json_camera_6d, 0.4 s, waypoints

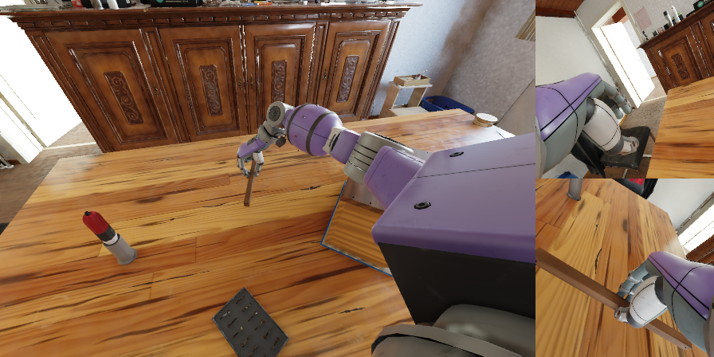R -55 -18 715, 4 77 64, -100 -2 9, 10, tips 15 33 124, 24 57 126, 6 58 126, -10 43 56. L -566 184 176, -26 31 91, 59 80 -10, 39, tips 15 -20 124, 24 -74 125, 6 -74 125, -10 -40 66. Base. Head -43 43. Camera 558, 0 -73 -68
{"right": {"position": [-0.055, -0.018, 0.715], "rotation": [-0.081, 0.636, -0.767, -0.996, -0.019, 0.090], "gripper": 0.010, "thumb": [0.015, 0.033, 0.124], "index": [0.024, 0.057, 0.126], "middle": [0.006, 0.058, 0.126], "ring": [-0.010, 0.043, 0.056]}, "left": {"position": [-0.566, 0.184, 0.176], "rotation": [0.762, -0.515, 0.393, 0.592, 0.800, -0.102], "gripper": 0.039, "thumb": [0.015, -0.020, 0.124], "index": [0.024, -0.074, 0.125], "middle": [0.006, -0.074, 0.125], "ring": [-0.010, -0.040, 0.066]}, "base": [0.000, 0.000, 0.000], "head": [-0.759, 0.749]}

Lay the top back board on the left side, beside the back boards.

{"right": {"position": [-0.070, -0.024, 0.665], "rotation": [-0.433, 0.445, -0.784, -0.898, -0.141, 0.416], "gripper": 0.000, "thumb": [0.016, 0.050, 0.118], "index": [0.022, 0.048, 0.122], "middle": [0.005, 0.049, 0.122], "ring": [-0.010, 0.043, 0.055]}, "left": {"position": [-0.566, 0.185, 0.177], "rotation": [0.762, -0.515, 0.392, 0.593, 0.799, -0.103], "gripper": 0.039, "thumb": [0.015, -0.019, 0.125], "index": [0.023, -0.074, 0.126], "middle": [0.006, -0.074, 0.125], "ring": [-0.010, -0.040, 0.066]}, "base": [0.000, 0.000, 0.000], "head": [-0.758, 0.748]}
